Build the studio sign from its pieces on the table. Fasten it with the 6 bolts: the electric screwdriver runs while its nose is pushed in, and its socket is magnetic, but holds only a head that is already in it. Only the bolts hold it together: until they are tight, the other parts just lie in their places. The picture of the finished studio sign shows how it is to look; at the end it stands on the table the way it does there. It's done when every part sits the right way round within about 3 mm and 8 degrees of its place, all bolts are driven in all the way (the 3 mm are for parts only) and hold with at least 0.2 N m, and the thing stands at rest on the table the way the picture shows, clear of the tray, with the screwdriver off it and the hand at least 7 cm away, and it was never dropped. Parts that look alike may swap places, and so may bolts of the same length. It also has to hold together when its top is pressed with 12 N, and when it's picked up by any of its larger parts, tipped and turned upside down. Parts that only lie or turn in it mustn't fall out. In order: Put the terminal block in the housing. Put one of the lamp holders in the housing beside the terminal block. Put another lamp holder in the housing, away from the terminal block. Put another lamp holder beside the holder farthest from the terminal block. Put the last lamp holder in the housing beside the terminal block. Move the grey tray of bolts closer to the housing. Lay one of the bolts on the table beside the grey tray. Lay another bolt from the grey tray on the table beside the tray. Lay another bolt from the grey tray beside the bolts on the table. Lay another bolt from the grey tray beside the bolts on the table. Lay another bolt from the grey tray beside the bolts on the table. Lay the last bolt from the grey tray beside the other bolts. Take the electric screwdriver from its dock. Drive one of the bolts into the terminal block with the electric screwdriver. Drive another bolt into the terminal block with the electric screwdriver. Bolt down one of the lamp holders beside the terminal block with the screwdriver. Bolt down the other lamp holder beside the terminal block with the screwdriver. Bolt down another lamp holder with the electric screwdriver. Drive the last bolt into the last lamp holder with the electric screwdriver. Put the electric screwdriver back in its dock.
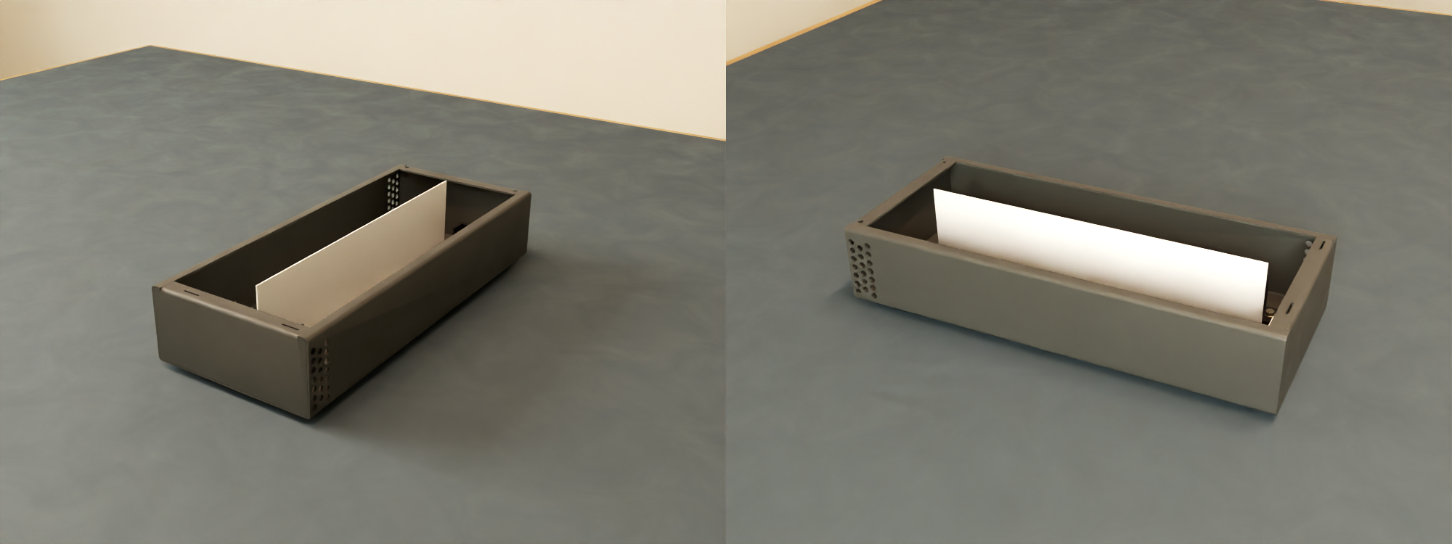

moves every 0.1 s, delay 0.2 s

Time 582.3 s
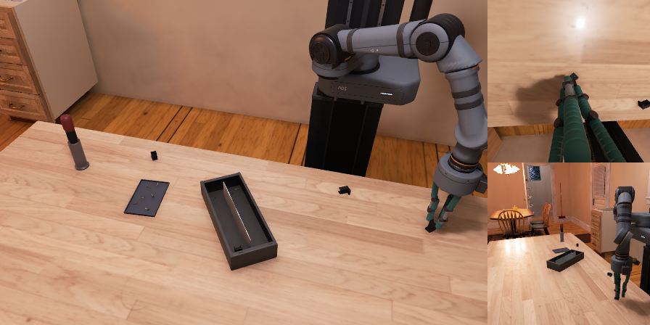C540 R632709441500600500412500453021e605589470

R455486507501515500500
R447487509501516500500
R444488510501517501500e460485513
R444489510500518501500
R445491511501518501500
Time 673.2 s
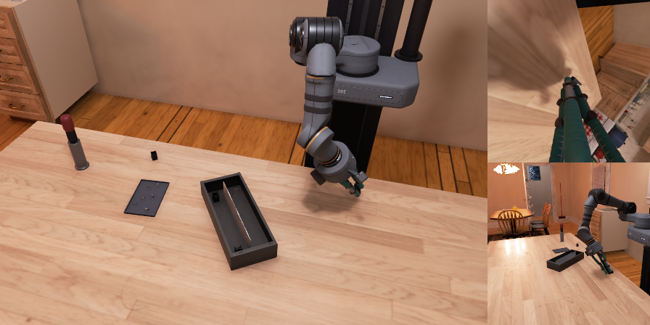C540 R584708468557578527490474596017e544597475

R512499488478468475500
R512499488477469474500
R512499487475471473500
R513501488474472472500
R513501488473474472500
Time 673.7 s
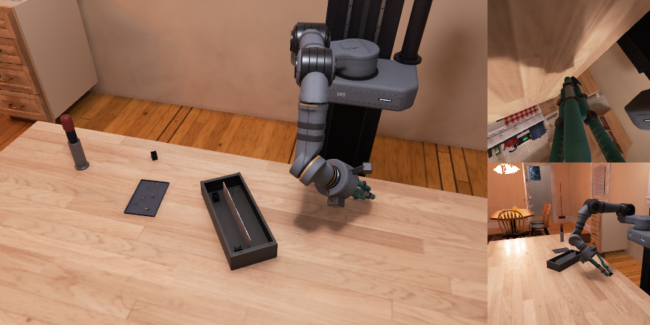C540 R589707462570562535440523577017e541610469

R513501488473476471500e501538489
R513503488472479470500
R512504489472481470500
R511505489474484473500
R510509491478488478500
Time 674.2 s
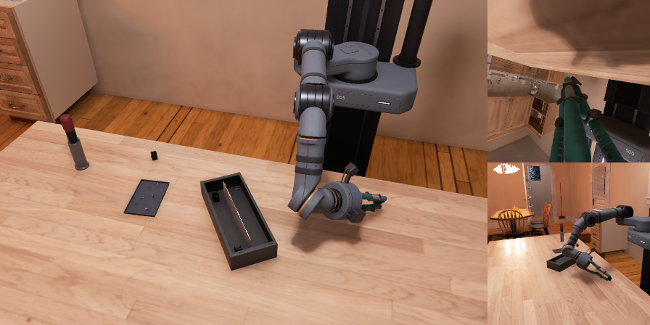C540 R597708455581539544450586515017e542634460

R507511494485492484500e507532496
R503512497491495491500
R502510500495498496500
R501507501
R500503501
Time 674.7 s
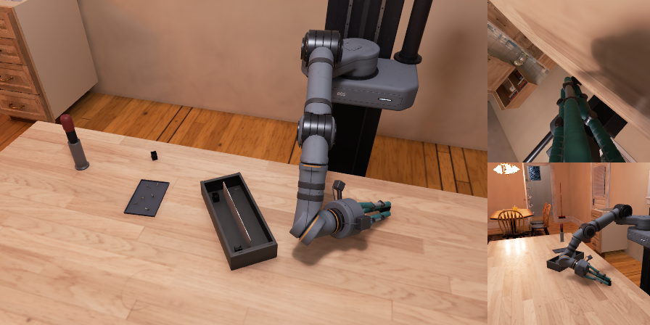C540 R600713452583529548475596487017e545649457

R499501500
hold
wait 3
R500501500
hold
R500502500
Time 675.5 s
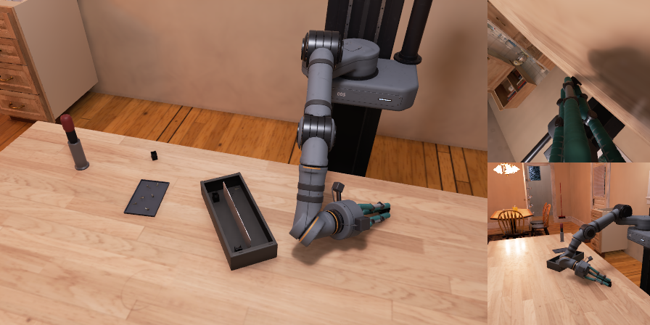C540 R600714453583529547474596486017e545649457

R500502499
R500502499
R500502500
R500503500
R500503500
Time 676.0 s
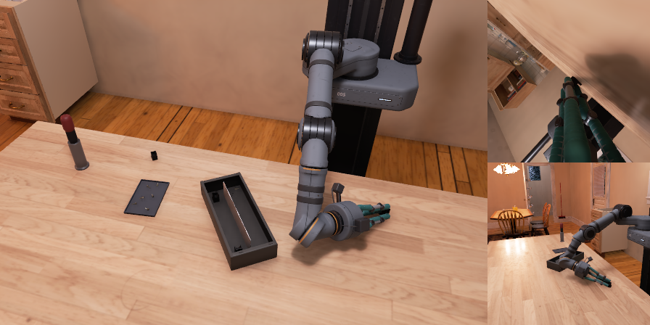C540 R600715452583529547474596486017e545650457

R500500500
hold
hold
hold
hold
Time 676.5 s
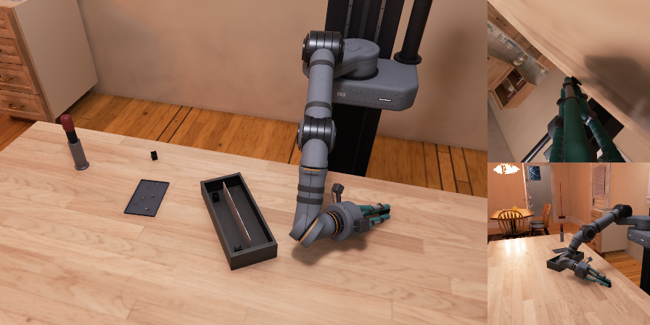C540 R600715452583529547474596486017e545650457

hold
hold
R500500500500500500514
R500500500500500500510
hold
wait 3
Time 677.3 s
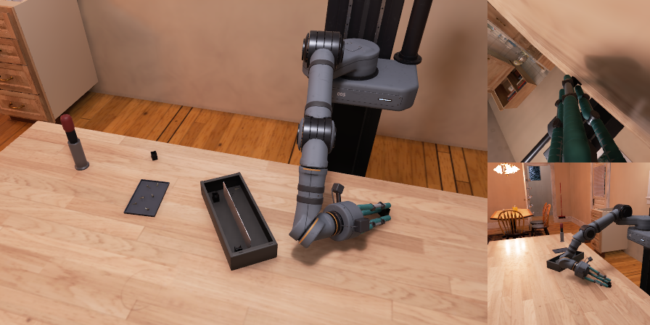C540 R600715452583529547474596486027e545650457

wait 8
R499499500
R496498498
R493496496
R490494494499500501500
R489492494496499504519
R490490495492499507500
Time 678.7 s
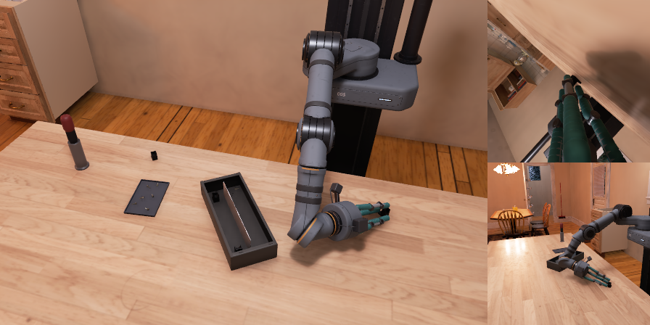C540 R598714451583530547474596486027e543649457

R494490497488497510500
R500490500484496514500
R505490501481494516500
R507490503480493517500
R508492503480493518500e526452532
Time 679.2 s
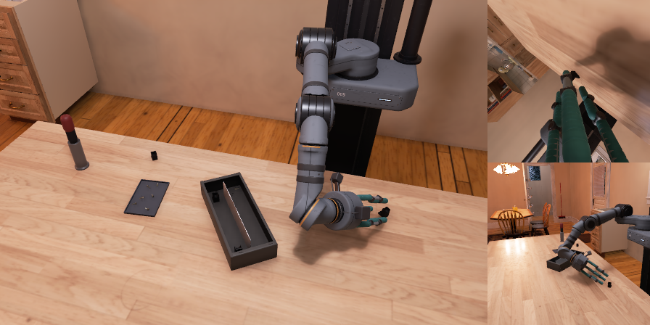C540 R595709449573554542459584465046e545626463

R507493502481492519500
R508493501482491520500
R509494501483490520500
R509494501484490520500
R508494502484489520500
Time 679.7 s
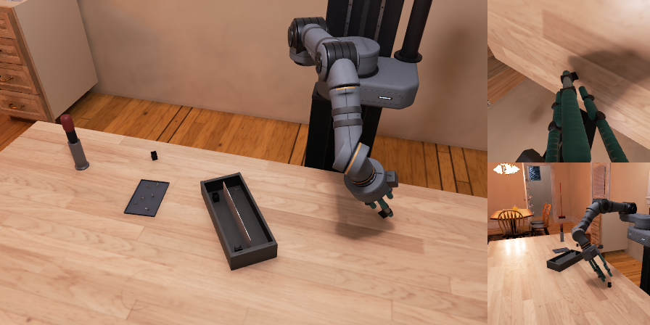C540 R599705450543587525443548434046e561603480

R508494502485489520500e534481525
R507496502488491518500
R505497502491493515500
R503497501494495511500e519489505
R502499501497497507500
